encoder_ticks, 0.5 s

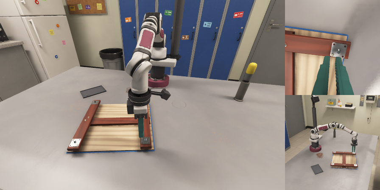R joints -5 63 53 -22 77 53, 544 48 66, 0 0 -100, 94 35 0, 11. Camera 867 158 434, -81 -26 -52, -29 96 -2
1991,2760,2646,1803,2919,2655,11

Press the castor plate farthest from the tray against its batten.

1973,2772,2622,1774,2926,2427,40
